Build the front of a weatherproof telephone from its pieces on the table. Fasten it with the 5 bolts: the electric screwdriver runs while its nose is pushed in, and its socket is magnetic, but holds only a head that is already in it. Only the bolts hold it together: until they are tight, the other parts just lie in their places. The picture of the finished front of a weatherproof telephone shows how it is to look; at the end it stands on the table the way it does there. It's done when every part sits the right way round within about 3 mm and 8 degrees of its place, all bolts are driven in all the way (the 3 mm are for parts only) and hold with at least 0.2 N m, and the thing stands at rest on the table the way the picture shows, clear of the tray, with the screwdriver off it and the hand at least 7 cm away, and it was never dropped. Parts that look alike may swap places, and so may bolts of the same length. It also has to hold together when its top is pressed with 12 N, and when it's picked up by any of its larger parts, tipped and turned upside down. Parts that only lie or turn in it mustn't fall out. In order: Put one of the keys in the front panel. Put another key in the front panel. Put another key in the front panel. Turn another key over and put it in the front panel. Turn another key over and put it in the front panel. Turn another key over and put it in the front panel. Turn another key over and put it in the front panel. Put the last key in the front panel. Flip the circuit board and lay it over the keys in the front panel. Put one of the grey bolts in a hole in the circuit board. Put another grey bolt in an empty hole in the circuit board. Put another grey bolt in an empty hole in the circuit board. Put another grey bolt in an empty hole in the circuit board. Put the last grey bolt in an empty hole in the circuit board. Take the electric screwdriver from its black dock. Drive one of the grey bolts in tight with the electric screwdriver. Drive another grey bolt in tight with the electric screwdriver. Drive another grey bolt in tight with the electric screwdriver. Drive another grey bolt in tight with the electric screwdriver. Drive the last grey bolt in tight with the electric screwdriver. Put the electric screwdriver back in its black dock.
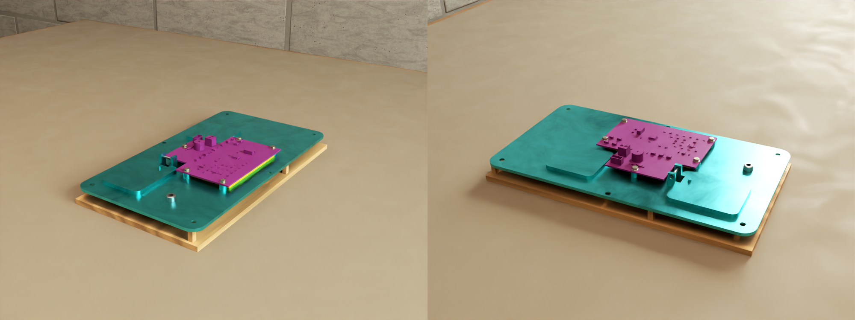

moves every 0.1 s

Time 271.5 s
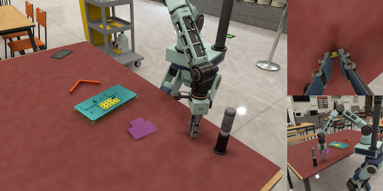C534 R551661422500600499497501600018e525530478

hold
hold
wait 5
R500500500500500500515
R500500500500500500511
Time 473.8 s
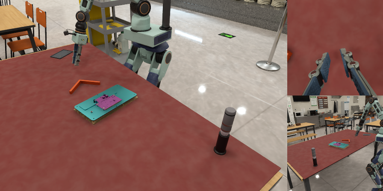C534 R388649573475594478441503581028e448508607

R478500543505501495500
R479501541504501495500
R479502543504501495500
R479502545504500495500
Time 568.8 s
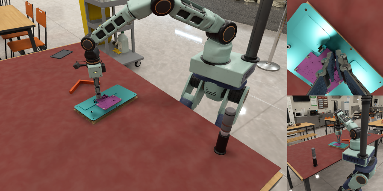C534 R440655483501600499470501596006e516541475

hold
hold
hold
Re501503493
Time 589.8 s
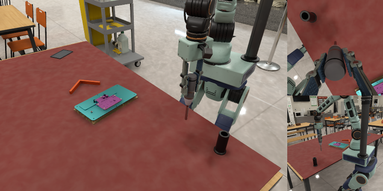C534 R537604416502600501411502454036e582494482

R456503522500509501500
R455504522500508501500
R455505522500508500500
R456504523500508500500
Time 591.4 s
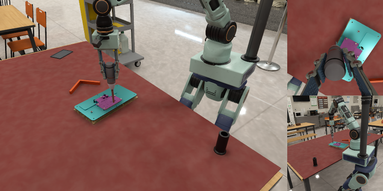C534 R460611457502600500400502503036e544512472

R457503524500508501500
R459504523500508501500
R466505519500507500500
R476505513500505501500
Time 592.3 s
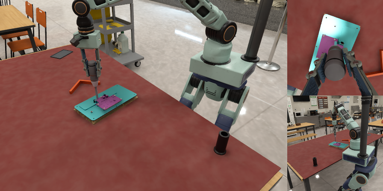C534 R441615468502600500401502516036e527525475

hold
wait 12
R501499506
R501498516
R502497526
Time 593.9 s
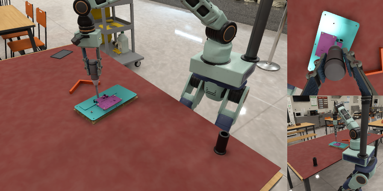C534 R441614472502600500401502515036e527524476

R502497533
R502500531
R500502523
R500503512
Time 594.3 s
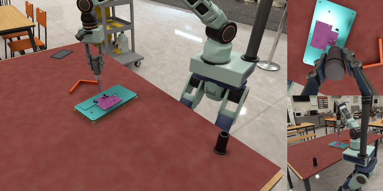C534 R442615484502600499401502516036e527522481

hold
hold
hold
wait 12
R501498500
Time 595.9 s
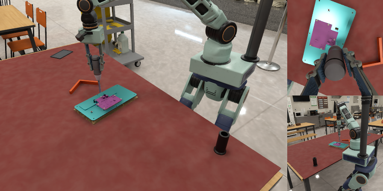C534 R442615484502600500401502516036e527522481

R505499497502500503500
R510499494504500507500
R515499491505500509500
R517500490506500510500
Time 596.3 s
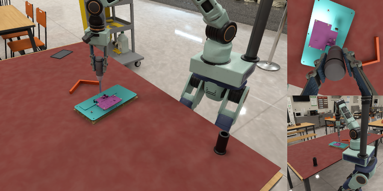C534 R446616482491599505402490515036e535516478

R517501490507500510500
R517501490507500510500
R514501491505500508500e524489492
R511501493504500506500
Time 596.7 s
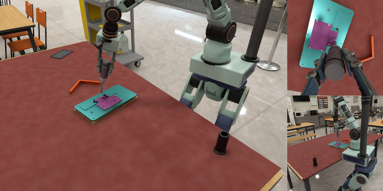C534 R453617478477596514404475514036e548509472

R506500497502500503500
R502499498501500501500
R500499500
hold
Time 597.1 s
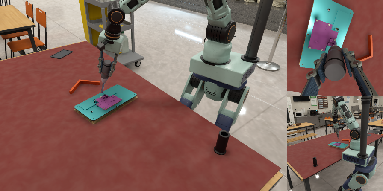C534 R454617477475596516405473513036e550509471

hold
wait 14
R501500501
R501501502499500501500
R500502502
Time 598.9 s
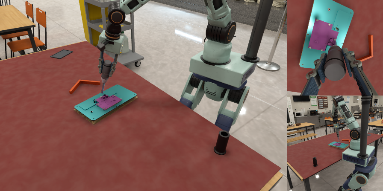C534 R454618477475596515405473514036e550508471

R500503501499499501500
R499504501499499500500
R499503501499500500500
R500504501499500501500
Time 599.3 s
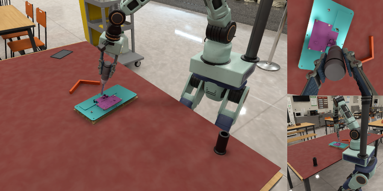C534 R454619478474596513405472513036e549509472

R500504501499499501500
R500502501
R499502500499500500500
R499502500
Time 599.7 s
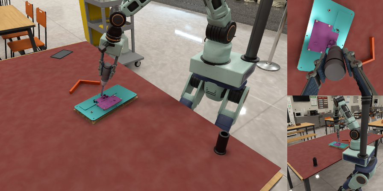C534 R453621478473596512405472513036e548509472

R499502500
R499502500
R499503500
R499501500
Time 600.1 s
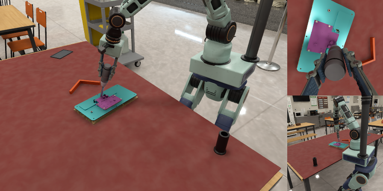C534 R453623478473596512405472513036e547509472

R500499500
hold
hold
hold
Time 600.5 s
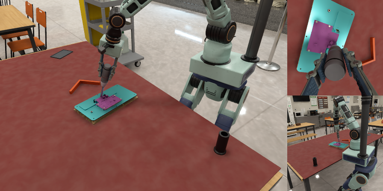C534 R453623478473596512405472513036e548509472

hold
hold
hold
hold
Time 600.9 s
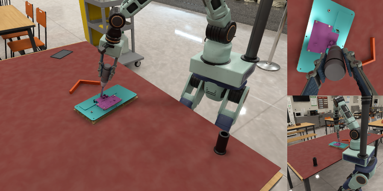C534 R453623478473596512405472513036e548509472

hold
hold
hold
hold
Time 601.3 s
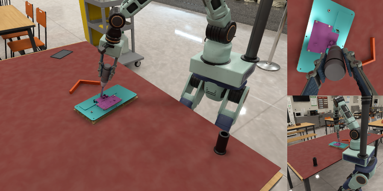C534 R453623478473596512405472513036e548509472

R498498501499500499500
R493496503498500495500
R489495505497500492500
R486496506496500491500
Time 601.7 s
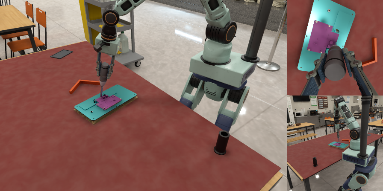C534 R450622479481598509403480514036e542512474

R486496506495500491500
R486497506495500490500
R487498505496500491500
R489499504497500493500
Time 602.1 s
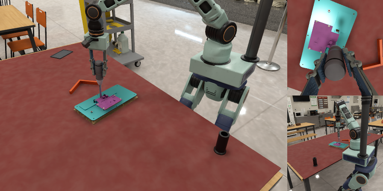C534 R444621482496600502401496515036e530519479

R492499503498500495500
R495499502499500497500
R498499501499500499500
hold
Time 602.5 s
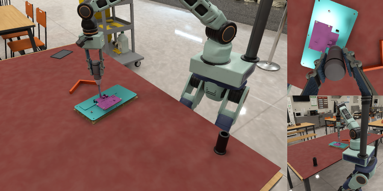C534 R441621483502600500401502515036e525524481

hold
hold
hold
hold
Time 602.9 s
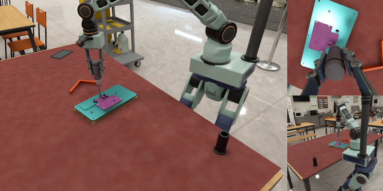C534 R441621483502600500401502515036e526524481

hold
hold
R500500500
R500503500
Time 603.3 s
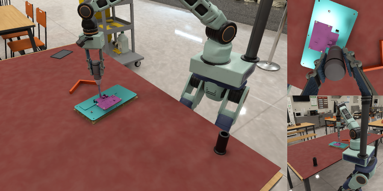C534 R441621483502600500401502515036e525524481

R500505500
R500506500
R500506500
hold
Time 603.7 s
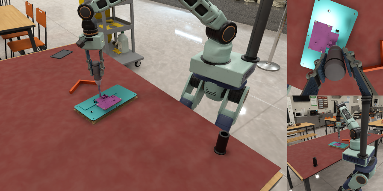C534 R441622483502600500401502515036e525524481

hold
hold
R501505500
R501506499
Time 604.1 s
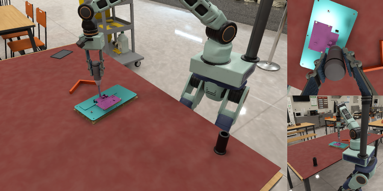C534 R441622483501600500401501515036e525524481

hold
hold
hold
hold
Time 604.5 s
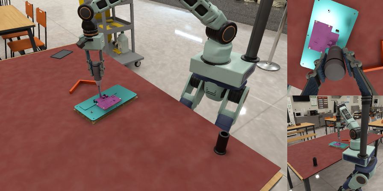C534 R441622483502600500401502515036e525524481

R500505500
R500506500
hold
hold
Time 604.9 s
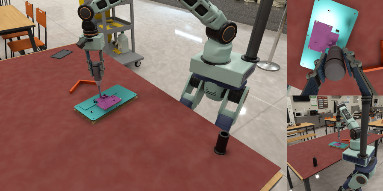C534 R441622483502600500401502515036e525525481

hold
hold
hold
R500506499
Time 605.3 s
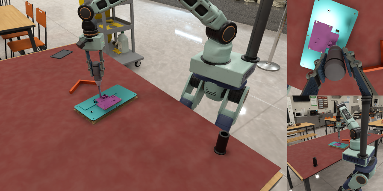C534 R441623483502600500401502515036e525525481

hold
hold
hold
hold
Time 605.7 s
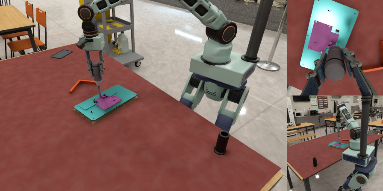C534 R441623483502600500401502515036e525525481

hold
hold
hold
hold
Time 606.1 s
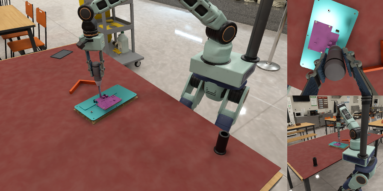C534 R441623483502600500401502515036e525525481

R500506500
hold
hold
hold
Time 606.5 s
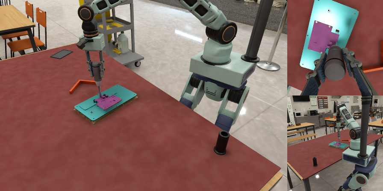C534 R441623483502600500401502515036e525525481

hold
hold
R500505499
hold
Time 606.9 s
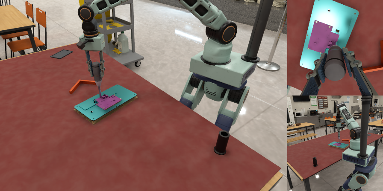C534 R441623483502600500401502514036e525525481

hold
R500506499
hold
hold
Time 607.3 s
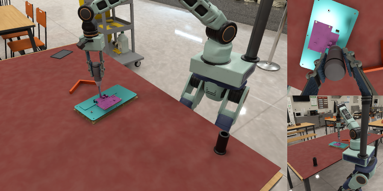C534 R441623483502600500401502515036e525525481

hold
hold
hold
hold
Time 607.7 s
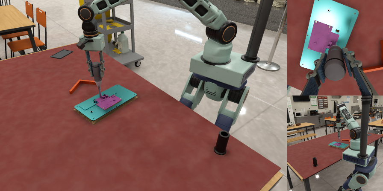C534 R441623483502600500401502515036e525525481

hold
hold
hold
R500505499
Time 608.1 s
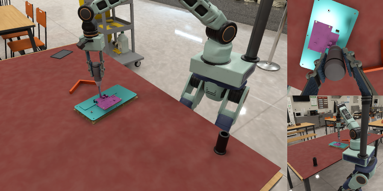C534 R441623483502600500401502515036e525525481

R500502499
R500498499
R500494499
R500492499
